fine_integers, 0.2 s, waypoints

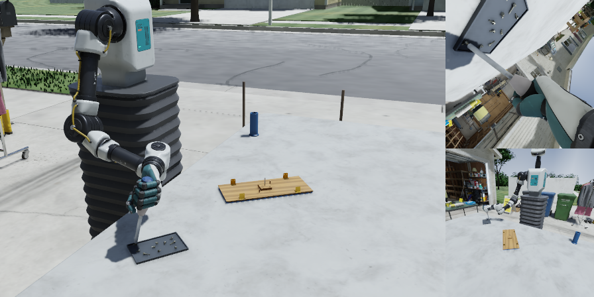R 348 -550 163, -28 -96 1, 90 -27 -34, 0, tips 36 62 103, 20 35 71, 5 34 70, -9 31 65, -22 30 64. Base. Camera 995 -1367 692, -39 85 -35, 91 41 -1
34822,-54997,16288,12681,13403,-16649,0,3599,6249,10313,1987,3544,7060,516,3371,7012,-899,3060,6503,-2177,2953,6387,0,0,0

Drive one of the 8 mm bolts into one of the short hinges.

35897,-55141,16420,12120,14146,-16604,0,3470,6485,10189,2145,4541,5558,524,4443,6066,-1007,4351,5425,-2167,3868,4535,5,-6,0
